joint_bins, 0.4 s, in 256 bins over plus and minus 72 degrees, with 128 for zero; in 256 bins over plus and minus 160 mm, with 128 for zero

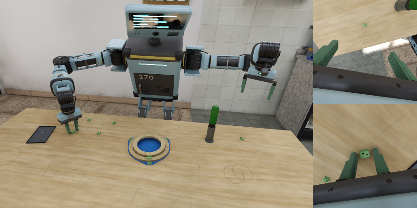R joints 105 69 -92 103 -99 76 -16, 475 -406 18, 0 0 -100, 78 -62 0, 34. L joints 126 87 -71 102 96 -115 -14, 388 535 282, 0 0 -100, -50 -86 0, 110. Torso joints 370. Base. Camera 1271 146 656, -88 -9 -47, -12 99 2

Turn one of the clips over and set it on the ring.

128 128 128 128 128 128 128 0 128 128 128 128 128 128 128 255 128 128 128 128
